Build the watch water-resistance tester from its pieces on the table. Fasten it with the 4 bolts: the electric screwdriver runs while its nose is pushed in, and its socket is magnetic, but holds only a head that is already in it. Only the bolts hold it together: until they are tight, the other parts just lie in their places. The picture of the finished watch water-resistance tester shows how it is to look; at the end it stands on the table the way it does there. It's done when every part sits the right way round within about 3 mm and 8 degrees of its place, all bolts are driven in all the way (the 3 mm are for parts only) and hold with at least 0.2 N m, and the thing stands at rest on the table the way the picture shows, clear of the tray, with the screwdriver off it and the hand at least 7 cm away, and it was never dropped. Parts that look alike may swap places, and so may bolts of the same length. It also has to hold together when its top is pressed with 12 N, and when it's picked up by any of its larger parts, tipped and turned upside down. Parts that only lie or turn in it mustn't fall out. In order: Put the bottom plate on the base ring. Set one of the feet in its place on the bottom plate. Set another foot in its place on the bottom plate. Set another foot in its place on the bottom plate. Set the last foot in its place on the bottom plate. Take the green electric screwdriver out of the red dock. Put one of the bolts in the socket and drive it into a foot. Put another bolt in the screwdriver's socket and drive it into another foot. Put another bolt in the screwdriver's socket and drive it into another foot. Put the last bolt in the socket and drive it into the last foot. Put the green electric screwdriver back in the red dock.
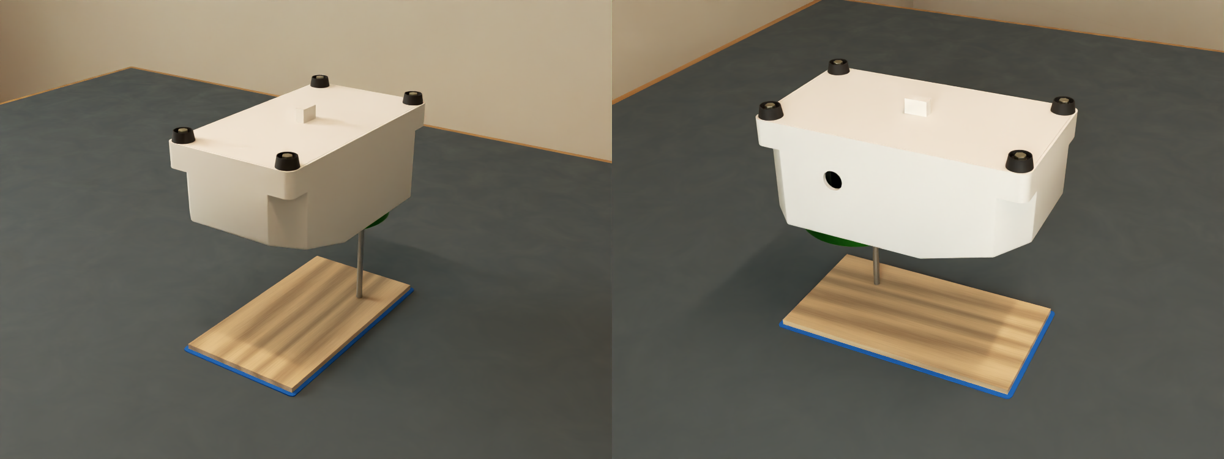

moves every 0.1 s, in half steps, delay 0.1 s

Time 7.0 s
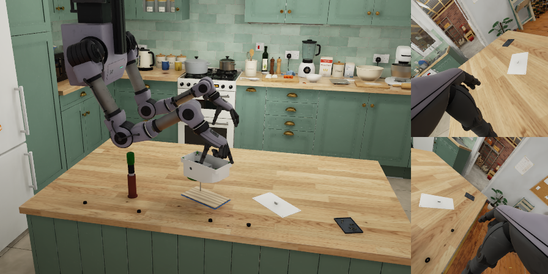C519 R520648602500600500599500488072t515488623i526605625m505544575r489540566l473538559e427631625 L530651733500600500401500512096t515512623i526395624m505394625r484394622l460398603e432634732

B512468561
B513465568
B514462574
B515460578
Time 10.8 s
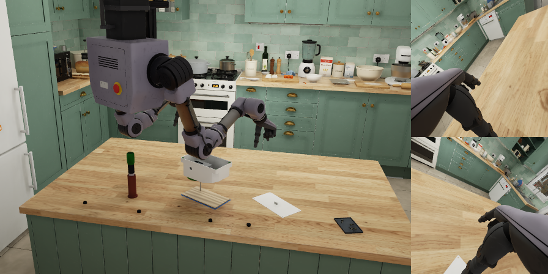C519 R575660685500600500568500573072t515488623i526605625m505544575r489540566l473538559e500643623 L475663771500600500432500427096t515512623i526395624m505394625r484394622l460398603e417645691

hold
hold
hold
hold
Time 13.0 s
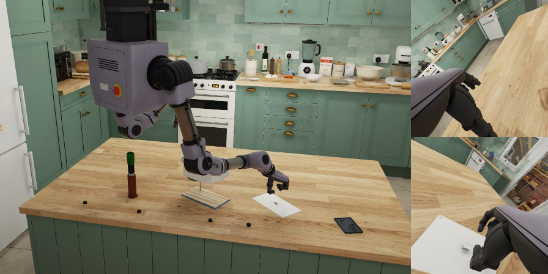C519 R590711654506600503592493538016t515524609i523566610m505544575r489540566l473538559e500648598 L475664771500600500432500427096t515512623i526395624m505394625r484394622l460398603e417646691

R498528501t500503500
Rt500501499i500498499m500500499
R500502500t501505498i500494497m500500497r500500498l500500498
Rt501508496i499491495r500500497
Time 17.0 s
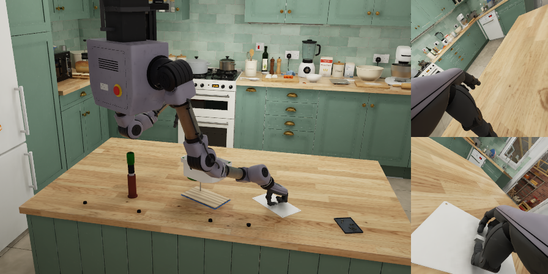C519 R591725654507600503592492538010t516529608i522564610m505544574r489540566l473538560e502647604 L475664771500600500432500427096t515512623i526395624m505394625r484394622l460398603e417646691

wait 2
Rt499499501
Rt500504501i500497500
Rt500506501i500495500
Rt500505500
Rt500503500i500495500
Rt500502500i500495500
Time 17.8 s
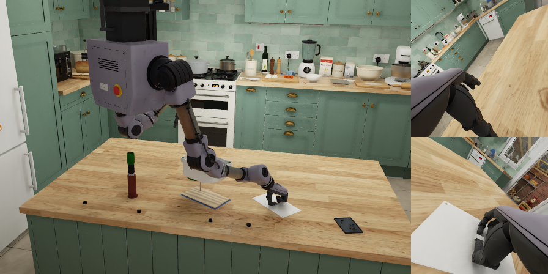C519 R591725654507600503592492538004t516533609i522560610m505544574r489540566l473538560e502647603 L475664771500600500432500427096t515512623i526395624m505394625r484394622l460398603e417646691

Ri500495500
Rt500503500i500495500
Rt500503500i500495500
Rt500501499i500498499
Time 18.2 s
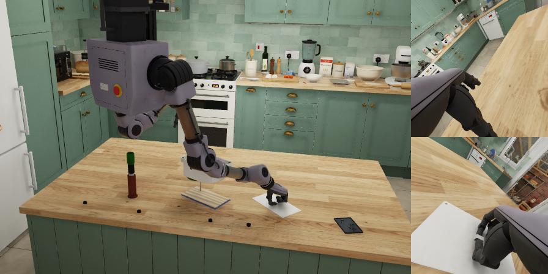C519 R591725654507600503592492538000t516535609i521554611m505544574r489540566l473538560e502647603 L475664771500600500432500427096t515512623i526395624m505394625r484394622l460398603e417646691

Rt501504497i500495496m500500498r500500498l500500498
Rt501508495i499492494m500500497r500500497
Rt501509495i499491494m500500497l500500497
Rt501510496i499490494m500500497r500500497
Rm500500497r500500497l500500498
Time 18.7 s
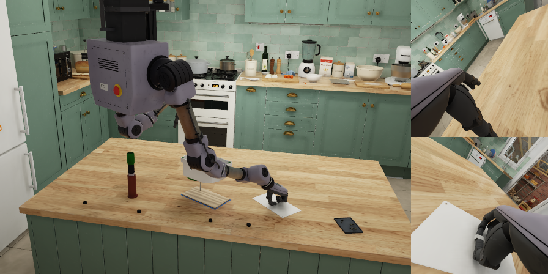C519 R591726654507600503592492538000t516536608i521554609m505544572r489540564l473538558e502647603 L475664771500600500432500427096t515512623i526395624m505394625r484394622l460398603e417646691

Rm500500497l500500498
Rm500500497r500500497l500500498
Rm500500497l500500498
Rm500500497r500501497l500501498
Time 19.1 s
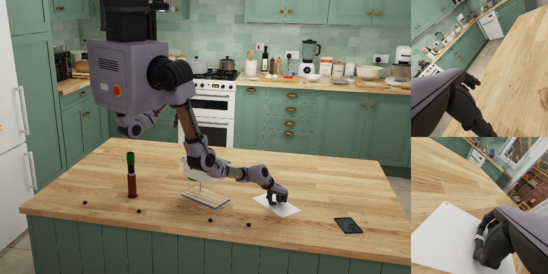C519 R591725654507600503592492538000t515536608i521554610m505544568r489540560l473538555e502647603 L475664771500600500432500427096t515512623i526395624m505394625r484394622l460398603e417646691

Rm500500497r500501497l500501498
Rm500500497l500501498
Rm500501498r500501498l500501498
hold
Rm500501499r500502499l500501499
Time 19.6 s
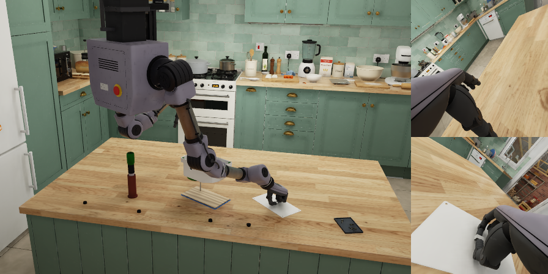C519 R591725654507600503592492538000t515536608i521554610m505544563r488542556l472539552e502647603 L475664771500600500432500427096t515512623i526395624m505394625r484394622l460398603e417646691

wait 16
R500488500 L493492498500504500500
R498470501 L485480497500508500500
R501446504 L471464495500516500500
R502428509 L462450494500522500500
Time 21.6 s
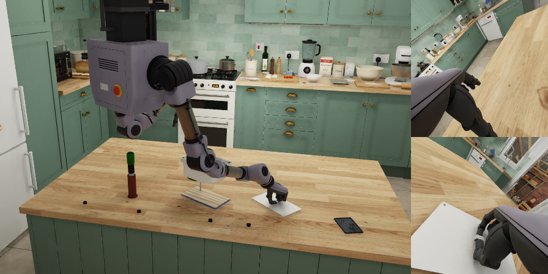C519 R591723654507600503592492538000t515536608i521553610m505545563r488543555l472540551e501648602 L473662770500600500430500429096t515512623i526395624m505394625r484394622l460398603e416646692

R505418516 L454444493500524500500
R507418522 L455446492500524500500
R510418525500502500500 L463456491500520500500
R509422528498504501500 L475468494497514500500
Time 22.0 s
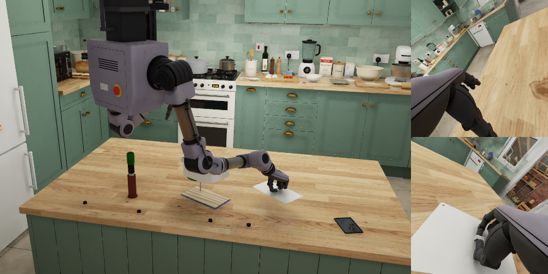C519 R591707657507600503592492538000t515536608i521553610m505545563r488543555l472540551e500648600 L464652769500600501419501441096t515512623i526395624m505394625r484394622l460398603e404646700

R509420528 L485482497497508500500
R511420530500502500500
R511420527500502500500
R511420527500502500500t503509495 L500500500
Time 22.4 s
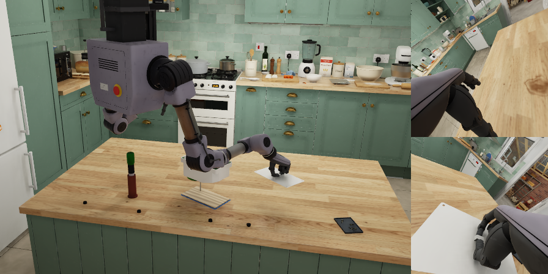C519 R593691663507600503593492535000t515536608i521553610m505545563r488543555l472540551e502647604 L461647768500600500415500447096t515512623i526395624m505394625r484394622l460398603e397644705

R511418530500502500500
R511418530500502500500
R509424528498502501500
R510424525500504500500
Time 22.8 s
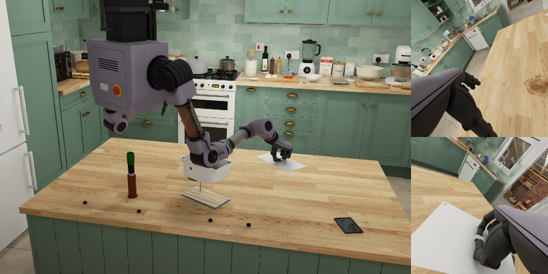C519 R595673669507600503594492534000t515536608i521553610m505545563r488543555l472540551e507644612 L461647768500600500415500447096t515512623i526395624m505394625r484394622l460398603e397644705

R507436522
R505454516
R502474509500500503500
hold
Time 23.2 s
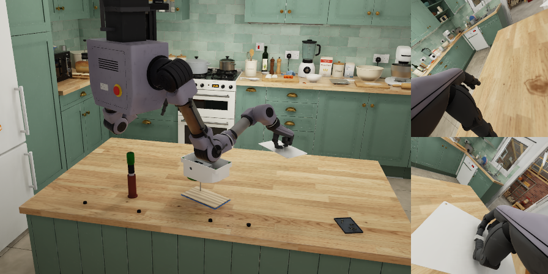C519 R597661673507600503594492532000t515536608i521553610m505545563r488543555l472540551e510642618 L461647768500600500415500447096t515512623i526395624m505394625r484394622l460398603e397644705

hold
hold
hold
hold
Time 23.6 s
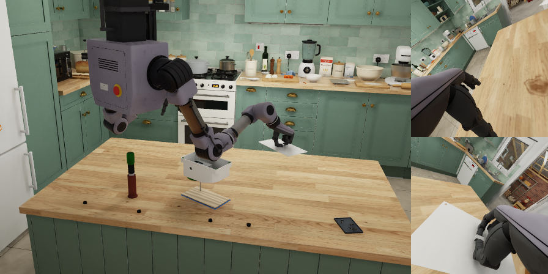C519 R596661673506600503594493532000t515536608i521553610m505545563r488543555l472540551e510642618 L461647768500600500415500447096t515512623i526395624m505394625r484394622l460398603e397644705

B494501504
B483502511
B471503518
R495502497 B460503525
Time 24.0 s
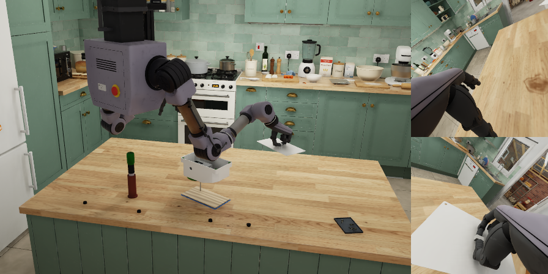C519 R593660674506600503594493534000t515536608i521553610m505545563r488543555l472540551e508642617 L455647766500600500416500445096t515512623i526395624m505394625r484394622l460398603e394644703

B452504531
B443504536
B437505540
B433505542
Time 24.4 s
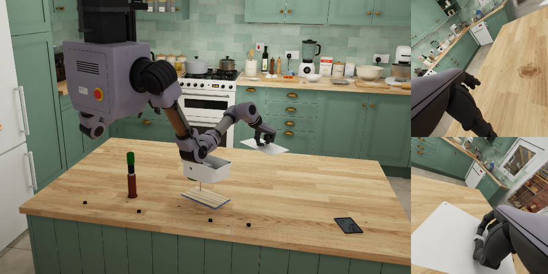C519 R572660675506600503590493543000t515536608i521553610m505545563r488543555l472540551e494642611 L426647753500600500422500437096t515512623i526395624m505394625r484394622l460398603e373644686

B433505543
R504494502502500499500 L504498502 B432504544
B435504542
R504496502 B437504540
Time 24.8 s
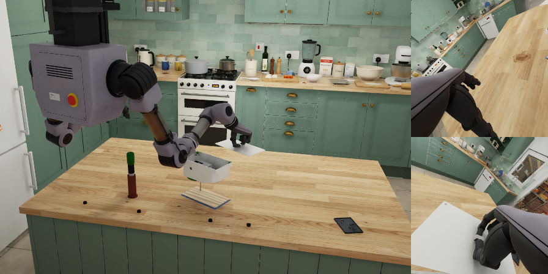C519 R544661672506600504584493554000t515536608i521553610m505545563r488543555l472540551e475642599 L389647731500600500431500428096t515512623i526395624m505394625r484394622l460398603e346644659

B444504536
B453504530
B463504524
B472503518
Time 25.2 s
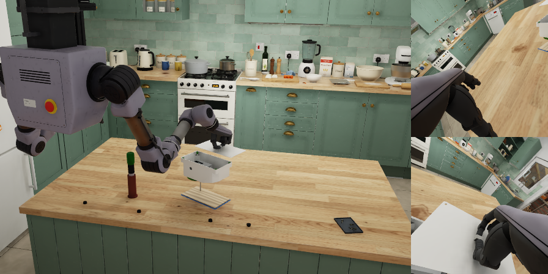C519 R522661667505600504578493562000t515536608i521553610m505545563r488543555l472540551e460642587 L363647711500600500438500422096t515512623i526395624m505394625r484394622l460398603e325644633

B483502511
hold
hold
hold
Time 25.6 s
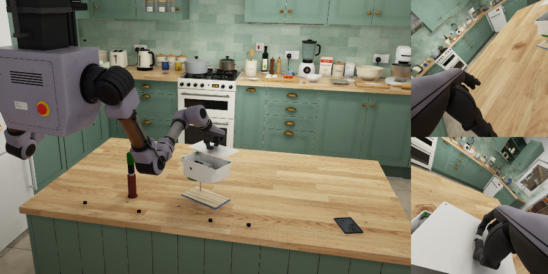C519 R517661666505600505577493564000t515536608i521553610m505545563r488543555l472540551e456642582 L356647705500600500440500420096t515512623i526395624m505394625r484394622l460398603e319644623

Rt502509496
hold
hold
hold
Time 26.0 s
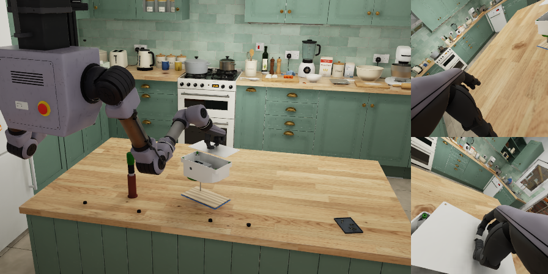C519 R517661666505600505577493564000t515536608i521553610m505545563r488543555l472540551e456642583 L356647705500600500440500420096t515512623i526395624m505394625r484394622l460398603e319644624

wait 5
R500500497
R501502494500502500500
R501502494
hold
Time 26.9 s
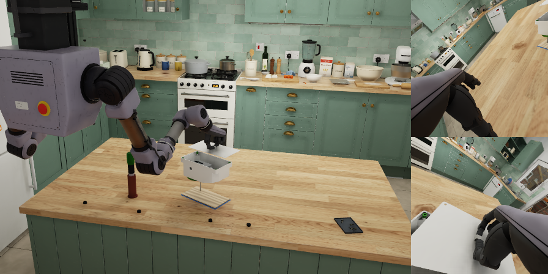C519 R517661665505600505577493564000t515536608i521553610m505545563r488543555l472540551e456642582 L356647705500600500440500420096t515512623i526395624m505394625r484394622l460398603e319644624

hold
hold
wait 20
R498500501
R491510505
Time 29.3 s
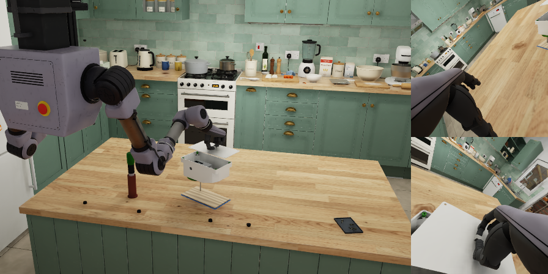C519 R517661665505600505577493563000t515536608i521553610m505545563r488543555l472540551e456642582 L356647705500600500440500420096t515512623i526395624m505394625r484394622l460398603e319644624

R482522509
R477532513
R473536514
R473536514t503509495
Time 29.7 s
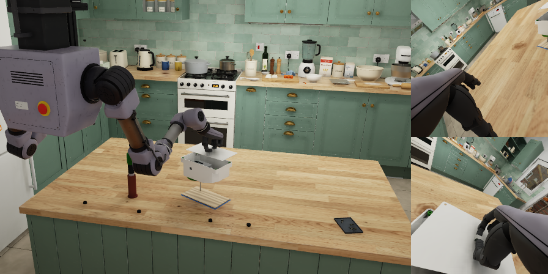C519 R514665666505600505577493563000t515536608i521553610m505545563r488543555l472540551e452643582 L356647705500600500440500420096t515512623i526395624m505394625r484394622l460398603e319644624

R476532511
R483526508501500502500
R491518505
R497516502
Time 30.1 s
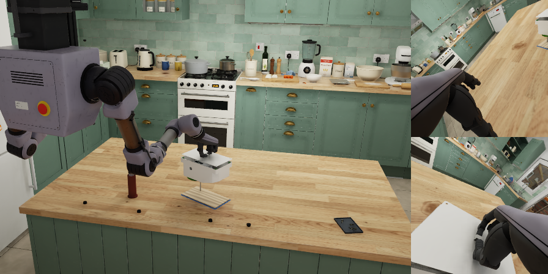C519 R509673669505600505577493563000t516536608i521553610m505545563r488543555l472540551e447644583 L356647705500600500440500420096t515512623i526395624m505394625r484394622l460398603e319644624

R500514500
hold
hold
hold
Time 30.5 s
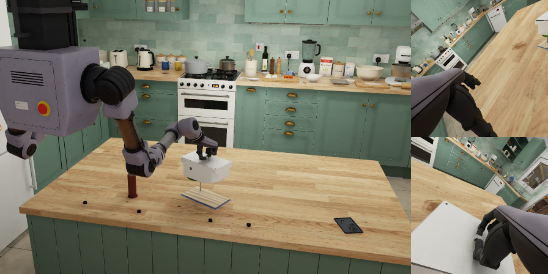C519 R508676669504600505577493563000t516536608i521553610m505545563r488543555l472540551e447644582 L356647705500600500440500420096t515512623i526395624m505394625r484394622l460398603e319644624

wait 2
R500500503t501510495
R497500505
R497500505
R502500503
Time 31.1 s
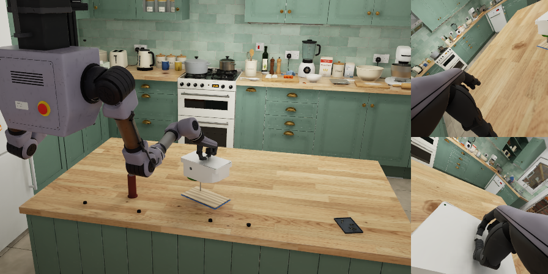C519 R508676670504600505577493563000t515536608i521553610m505545563r488543555l472540551e446644582 L356647705500600500440500420096t515512623i526395624m505394625r484394622l460398603e319644624

R506500501
R507500499
R503500498
R502500496
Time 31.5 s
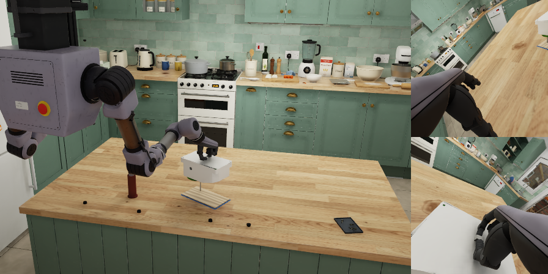C519 R509676670505600505577493563000t515536608i521553610m505545563r488543555l472540551e447644583 L356647705500600500440500420096t515512623i526395624m505394625r484394622l460398603e319644624

R501502494
R498500494
R496500495
R494502499
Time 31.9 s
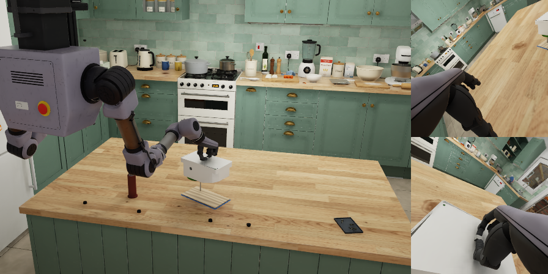C519 R509676669505600505577493563000t515536608i521553610m505545563r488543555l472540551e447644582 L356647705500600500440500420096t515512623i526395624m505394625r484394622l460398603e319644624

R494500502
R494500502
R495500504
R499500506
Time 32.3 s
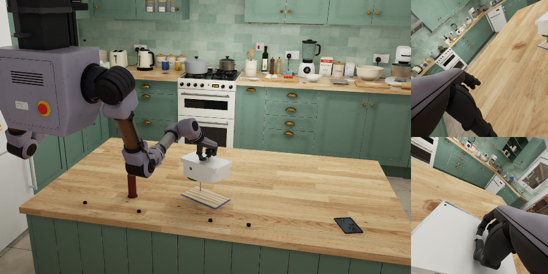C519 R508676669504600505577493563000t515536608i521553610m505545563r488543555l472540551e446644582 L356647705500600500440500420096t515512623i526395624m505394625r484394622l460398603e319644624

R502500506
R505498506
R505498503
R506498501
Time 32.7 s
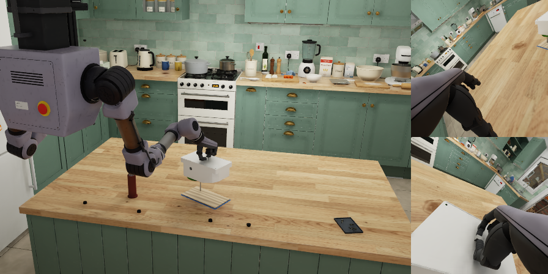C519 R508676669504600505577494563000t515536608i521553610m505545563r488543555l472540551e446644583 L356647705500600500440500420096t515512623i526395624m505394625r484394622l460398603e319644624

R507498499
R506498498
R501498494
hold
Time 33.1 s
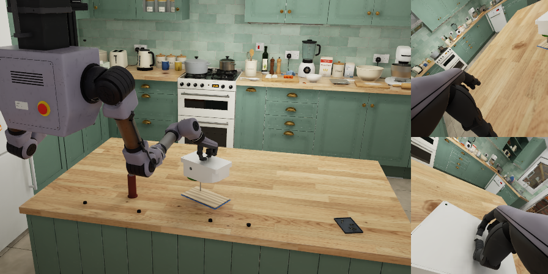C519 R509676669504600505577493563000t515536608i521553610m505545563r488543555l472540551e447644582 L356647705500600500440500420096t515512623i526395624m505394625r484394622l460398603e319644624

R499498496
R499500498
hold
hold
hold
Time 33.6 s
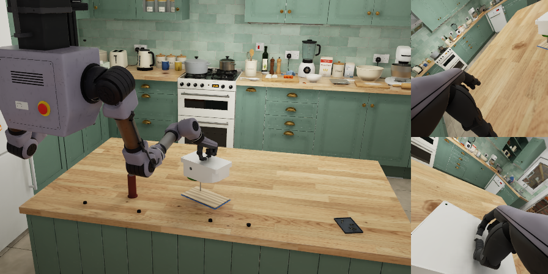C519 R508676669505600505577493563000t515536608i521553610m505545563r488543555l472540551e446644582 L356647705500600500440500420096t515512623i526395624m505394625r484394622l460398603e319644624

R499500498
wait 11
Rt502509496i499491494
Rt501504498i500495497
Rt500499500i500499500
R499498498i500501500
R500496500t500499500
R500496500t500499500i500501499
R500496500t500498500i500501499
Rt500495500i500506499m500500501r500499501l500500501
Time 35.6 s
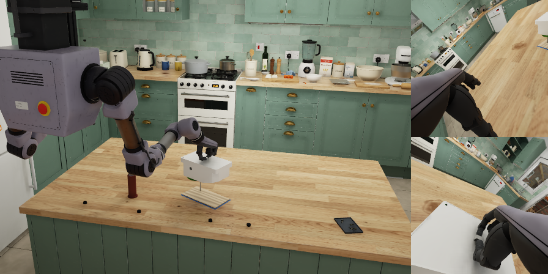C519 R508676669504600505577493563000t515535608i522555610m505545563r488543555l472540551e446644582 L356647705500600500440500420096t515512623i526395624m505394625r484394622l460398603e319644624

Rt500492500i501511499m500499505r500498505l500499504
Rt500491501i501510500m500498507r500497506
Rt501495500m500498508r500497507l500499505
Rt501499500m500500506r500499505l500499504
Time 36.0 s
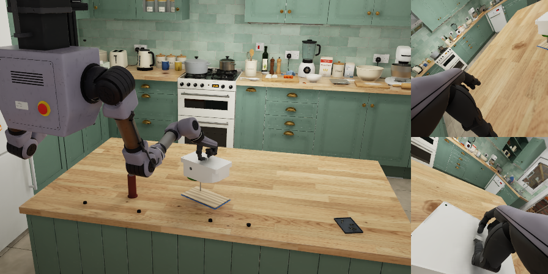C519 R508676669504600505577493563012t515527608i523565609m505544567r488541560l473539554e446644582 L356647705500600500440500420096t515512623i526395624m505394625r484394622l460398603e319644624

Rm500500504r500500504l500499504
Rm500501503
hold
Rr500500501l500499501
hold
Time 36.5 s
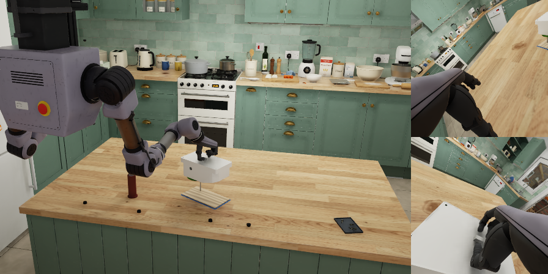C519 R508676669504600505577493563014t516526608i523567609m505544574r489540566l473537560e446644582 L356647705500600500440500420096t515512623i526395624m505394625r484394622l460398603e319644624

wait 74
R500490500
R500470500
R507458489t500498500i500502500
R521458471499498498500
